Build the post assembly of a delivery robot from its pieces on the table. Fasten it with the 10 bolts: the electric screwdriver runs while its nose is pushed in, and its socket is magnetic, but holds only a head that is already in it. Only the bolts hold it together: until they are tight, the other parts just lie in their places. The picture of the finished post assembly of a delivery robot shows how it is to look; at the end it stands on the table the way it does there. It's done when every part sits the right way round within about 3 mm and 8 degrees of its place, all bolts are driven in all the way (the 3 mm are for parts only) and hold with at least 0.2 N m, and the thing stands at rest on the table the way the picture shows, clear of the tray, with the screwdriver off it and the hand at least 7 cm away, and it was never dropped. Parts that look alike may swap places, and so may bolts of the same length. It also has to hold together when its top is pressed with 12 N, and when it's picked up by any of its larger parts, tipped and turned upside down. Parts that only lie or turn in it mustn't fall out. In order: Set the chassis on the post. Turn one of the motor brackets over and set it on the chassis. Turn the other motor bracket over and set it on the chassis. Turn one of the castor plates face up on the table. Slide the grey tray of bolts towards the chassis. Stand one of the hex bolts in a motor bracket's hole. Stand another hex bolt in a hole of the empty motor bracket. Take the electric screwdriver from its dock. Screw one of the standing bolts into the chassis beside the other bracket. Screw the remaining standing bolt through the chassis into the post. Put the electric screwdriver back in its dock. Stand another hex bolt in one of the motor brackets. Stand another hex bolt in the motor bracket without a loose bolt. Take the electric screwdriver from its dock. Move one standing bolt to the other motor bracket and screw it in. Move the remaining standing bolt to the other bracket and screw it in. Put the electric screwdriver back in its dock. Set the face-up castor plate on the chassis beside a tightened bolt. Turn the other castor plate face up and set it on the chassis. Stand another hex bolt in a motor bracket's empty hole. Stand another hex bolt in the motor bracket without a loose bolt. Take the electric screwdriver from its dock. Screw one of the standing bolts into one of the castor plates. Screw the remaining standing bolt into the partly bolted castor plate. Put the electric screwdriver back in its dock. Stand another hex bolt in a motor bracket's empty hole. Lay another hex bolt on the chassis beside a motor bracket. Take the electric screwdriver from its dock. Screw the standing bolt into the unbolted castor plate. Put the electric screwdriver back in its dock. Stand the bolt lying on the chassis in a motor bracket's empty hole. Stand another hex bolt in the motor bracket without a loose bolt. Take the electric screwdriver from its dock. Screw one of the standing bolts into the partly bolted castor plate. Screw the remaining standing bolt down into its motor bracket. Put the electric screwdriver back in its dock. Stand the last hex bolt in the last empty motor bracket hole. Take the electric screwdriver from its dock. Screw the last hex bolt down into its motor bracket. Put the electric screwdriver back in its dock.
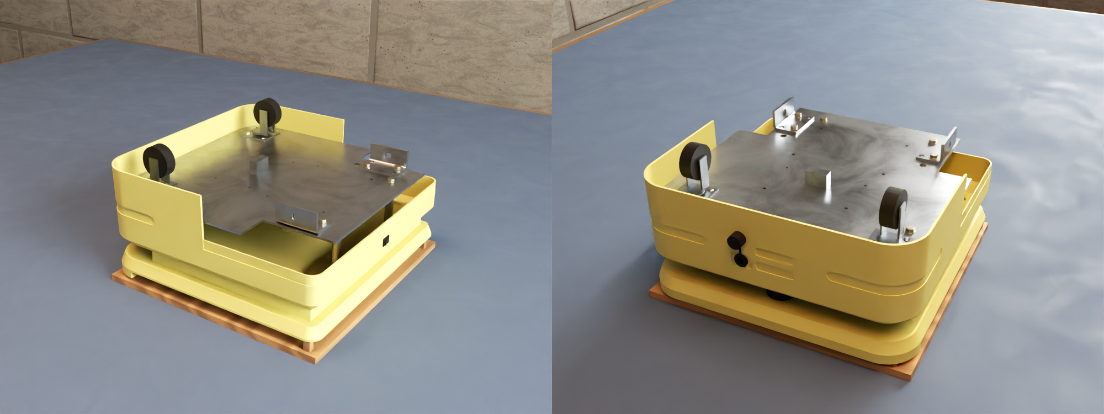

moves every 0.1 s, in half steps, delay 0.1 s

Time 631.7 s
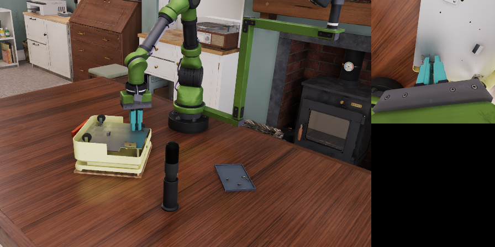C524 R464629528498600503407499464010e504524574

R506442468498472506540
R511446455499464508540
R513450445499462508540
R515454439499462508540
R516460436501464509540
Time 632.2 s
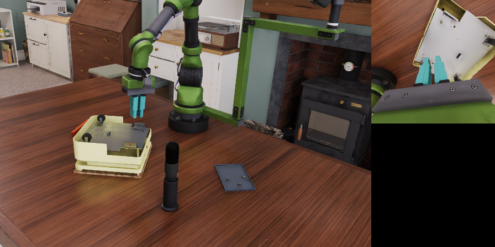C524 R466613519492600500418494442020e506522579

R519466434501462509500
R520468433501462509500
R522472431501464509500
R523474430501464509500
R523476430503462510500
